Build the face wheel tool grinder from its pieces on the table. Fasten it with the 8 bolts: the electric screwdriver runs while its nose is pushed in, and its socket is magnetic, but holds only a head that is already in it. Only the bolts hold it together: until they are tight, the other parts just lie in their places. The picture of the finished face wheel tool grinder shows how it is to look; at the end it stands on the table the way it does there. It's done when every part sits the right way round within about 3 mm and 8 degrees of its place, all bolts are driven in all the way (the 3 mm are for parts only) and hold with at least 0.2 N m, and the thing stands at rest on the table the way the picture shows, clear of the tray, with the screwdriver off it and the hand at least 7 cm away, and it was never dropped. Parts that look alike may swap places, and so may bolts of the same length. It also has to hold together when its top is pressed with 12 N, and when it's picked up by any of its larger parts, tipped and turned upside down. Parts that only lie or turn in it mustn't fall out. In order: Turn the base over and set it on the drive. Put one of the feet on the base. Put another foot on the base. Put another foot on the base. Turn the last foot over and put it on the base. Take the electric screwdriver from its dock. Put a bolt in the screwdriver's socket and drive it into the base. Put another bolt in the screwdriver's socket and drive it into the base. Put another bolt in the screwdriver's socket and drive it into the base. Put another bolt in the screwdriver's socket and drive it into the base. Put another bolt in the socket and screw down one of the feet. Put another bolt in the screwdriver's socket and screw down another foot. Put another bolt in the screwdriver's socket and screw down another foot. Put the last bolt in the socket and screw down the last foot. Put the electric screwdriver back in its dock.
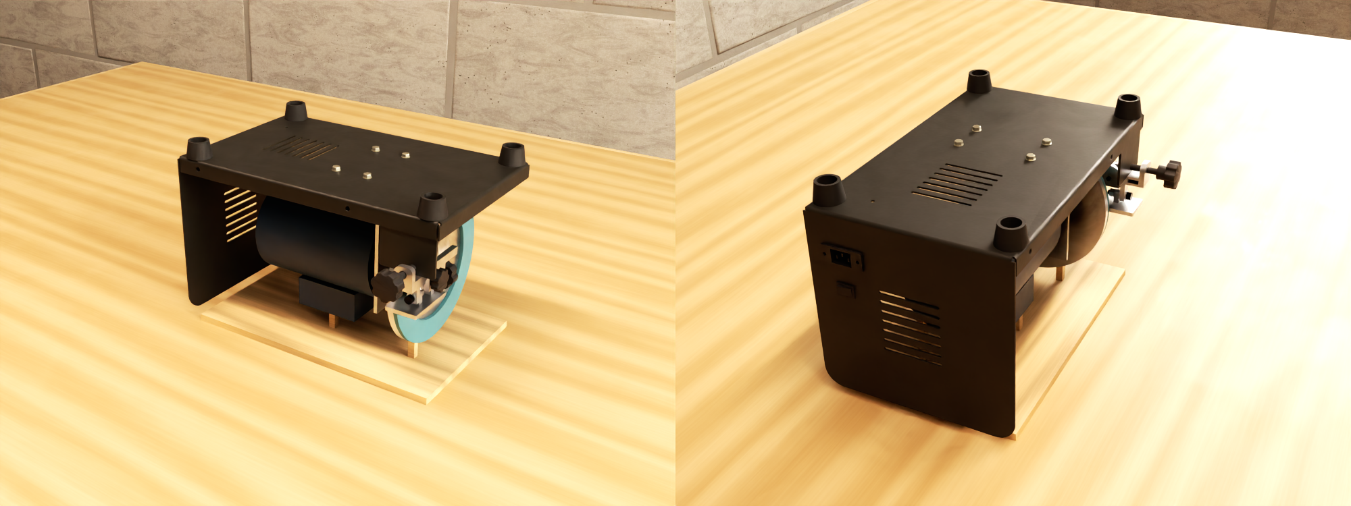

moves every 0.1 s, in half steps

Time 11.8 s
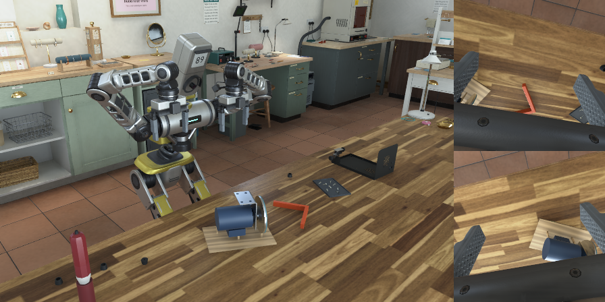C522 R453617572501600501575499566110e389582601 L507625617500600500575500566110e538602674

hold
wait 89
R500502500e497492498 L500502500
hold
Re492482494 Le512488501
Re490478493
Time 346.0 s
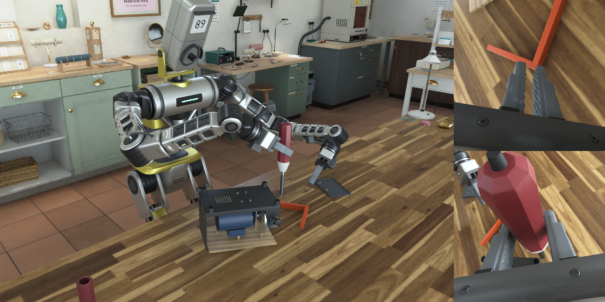C522 R543610519576556534541500409033e437606517 L579669585450574455518559579010e557641661

R499522494 L539524542501544452500
L541520543503546453500
L540518544504548455500
L540518544506550456500
L542518545508552460500
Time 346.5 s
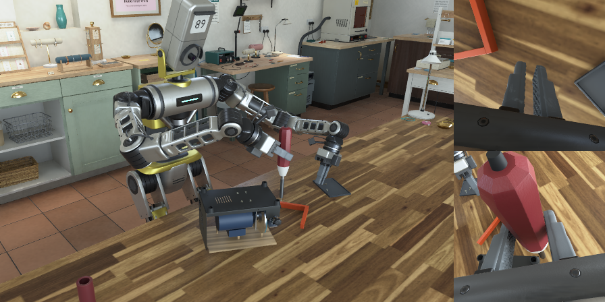C522 R543612519576556534541500409033e437608517 L590675596470592476570538560010e561635664

L542516548512554465500
L544514549514554466500
L545514550516554465500
L542526545514550469500
R498498499 L536540536511542474500
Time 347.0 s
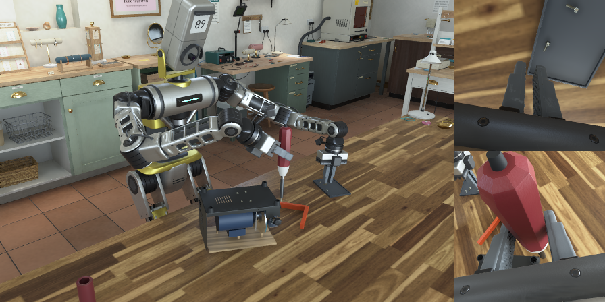C522 R543612519576556534541500409033e437608517 L601680609494600497597507521010e563631668

L520548524509526484500
L508544510505512493500
L502530501
L500512500
hold
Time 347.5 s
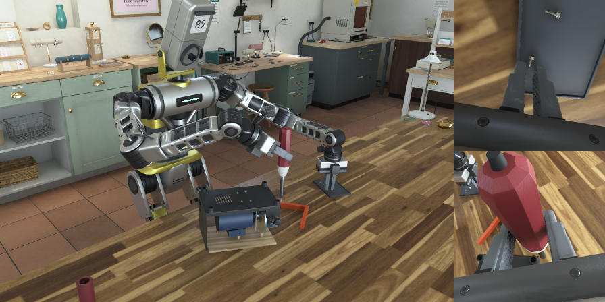C522 R543612519576556534541500409033e437608517 L603688611499600500599501513010e562632669

hold
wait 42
L500500500500500500497
R496498509 L499500504499500497500
R491500520 L499500509499500497497
R489504524 L498500513
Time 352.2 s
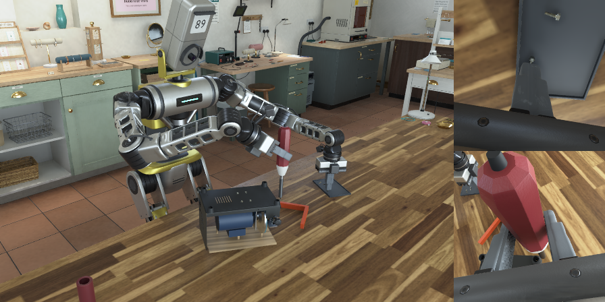C522 R543613521576556534541500409033e436608516 L603688612500600500599500513000e562632671

R489506524 L498500513
R493508514 L499500512500502500500
R497512508 L499500509499502497507
R499512502 L498502506
R500508500 L499502504500500500500
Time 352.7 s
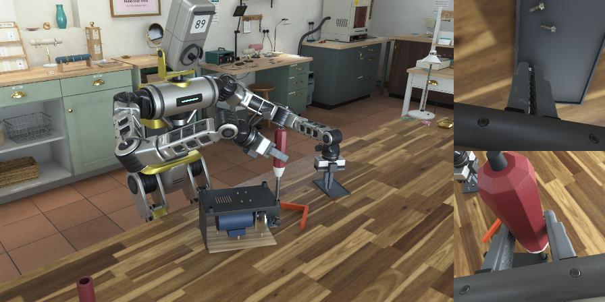C522 R541616524575556534541500409033e433611516 L603689614501600500599499512004e561632674

R500502500 L500502500
L500504500
L498508499
R500498500 L500508500
L500506500
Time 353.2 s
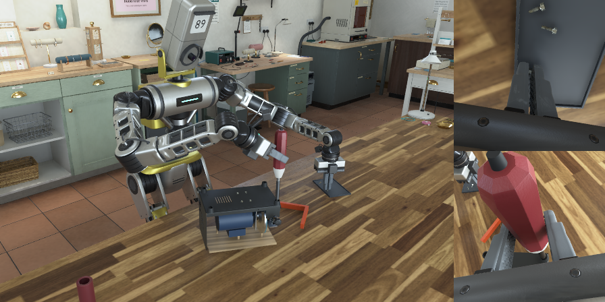C522 R541616524576556534541500409033e433611516 L603690614501600500599499512004e561632674

R499498502 L500506500
R497498501
R499500497
L504506501
R502498501 L511506502
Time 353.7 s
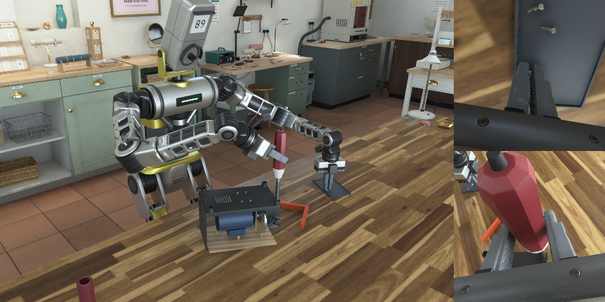C522 R541617524575556534541500409033e433611516 L603690614501600500599499512004e561632673

L515506503
R501498503 L515506503
R499498502 L511506502
R498500499 L505506503500500500504
L502502501
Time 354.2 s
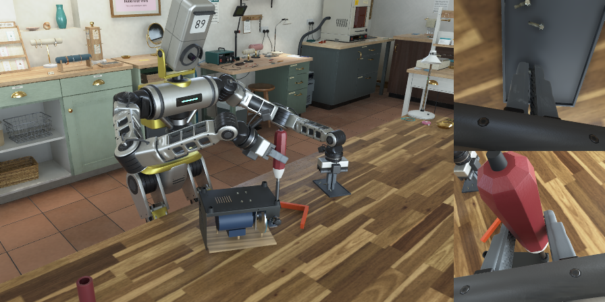C522 R541617524576556534541500409033e433611516 L606690614501600500599500512007e562632672

R501502498 L501494498
L501486488
R499498502 L501486481500500500503
L502490479
L502492482
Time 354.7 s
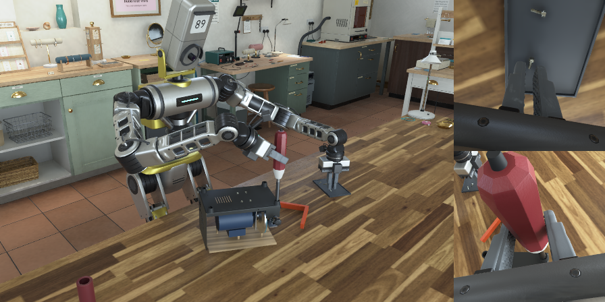C522 R541617524575556534541500409033e433611516 L607688611500600500599500512010e562632669

L501494488
hold
L500500500
hold
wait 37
R499498502 L501508503
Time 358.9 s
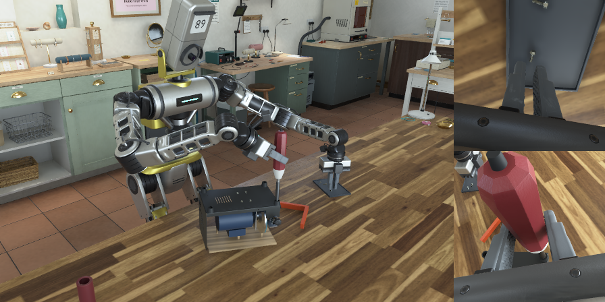C522 R541617524576556534541500409033e433611516 L607687610500600500599500512010e562632667

L500518507
R499498502 L498522506
R499498502 L499520502
R499500502 L500512500
R498502499 L500504500500500500497
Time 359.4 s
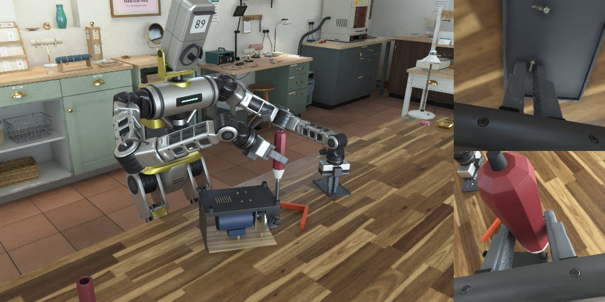C522 R541617524576556534541500409033e433612516 L607691611500600500599500512010e562633667

R501504498 L500504500502500501507
R500502500 L500504500500500500507
R500502500 L499504502500500500507
R499498497
R501498498 L500504500500500500497
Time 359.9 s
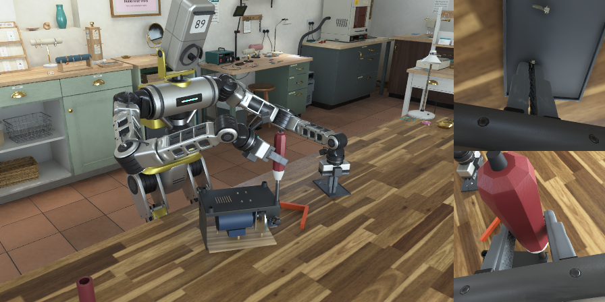C522 R541618524576556534541500409033e433612516 L607691611500600500599500512002e562633667

R503498502
hold
R499498502
hold
R499498497 L500504500500500500507
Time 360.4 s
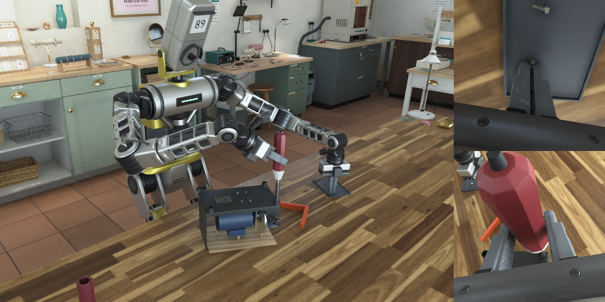C522 R541618524576556534541500409033e433612516 L607691611500600500599500512002e562633667

hold
R504500501
R501498503
R496498502
R496498499
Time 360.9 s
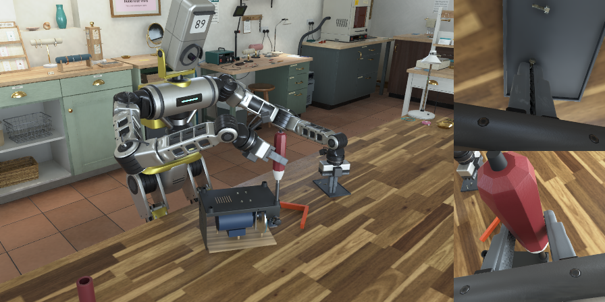C522 R541618524576556534541500409033e433612516 L607691611500600500599500512002e562633667

R499500497
hold
R502500501
hold
hold
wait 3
